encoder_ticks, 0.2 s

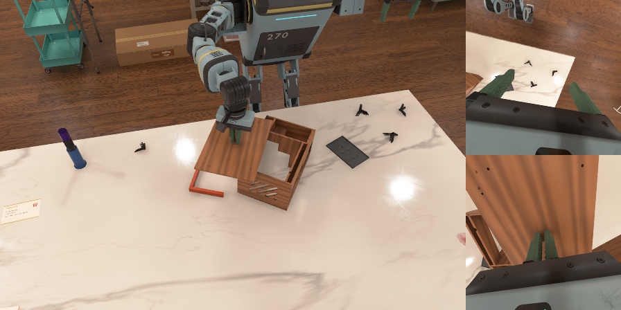R joints 129 33 -103 50 -78 92 43, 657 -353 239, 0 1 -100, -46 -89 0, 7. L joints 41 121 18 126 134 -96 39, 297 360 400, 0 0 -100, 0 100 0, 110. Torso joints 403. Base. Camera 1422 -511 1082, -63 12 -76, 20 98 -1
3518,2423,877,2612,1162,3095,2538,7,2520,3421,2249,3478,3569,952,2494,110,403,0,0,2048

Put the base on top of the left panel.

3515,2421,884,2627,1158,3095,2453,0,2520,3420,2248,3478,3569,952,2494,110,403,0,0,2048
